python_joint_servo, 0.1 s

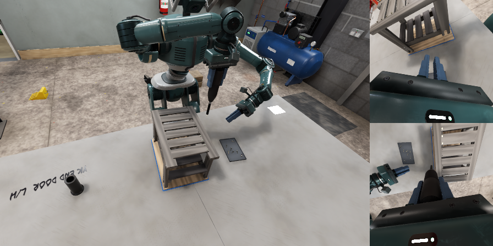R joints 115 21 -87 85 -67 103 -112, 446 -60 403, 0 0 -100, 0 -100 0, 37. L joints 56 52 -67 103 -68 54 -96, 443 86 170, 0 -80 -59, -78 37 -50, 12. Torso joints 397. Base. Camera 914 -435 735, -63 36 -69, 41 90 10
right.servo_j([2.000, 0.366, -1.520, 1.489, -1.175, 1.800, -1.961])
right.gripper.move(0.037)
left.servo_j([0.972, 0.902, -1.165, 1.794, -1.180, 0.946, -1.683])
left.gripper.move(0.012)
torso.move(0.397)
base.move(0.000, 0.000, 0.000)

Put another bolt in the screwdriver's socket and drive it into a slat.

right.servo_j([1.984, 0.418, -1.552, 1.427, -1.216, 1.806, -2.086])
right.gripper.move(0.000)
left.servo_j([1.100, 0.808, -1.268, 1.701, -1.383, 1.072, -1.835])
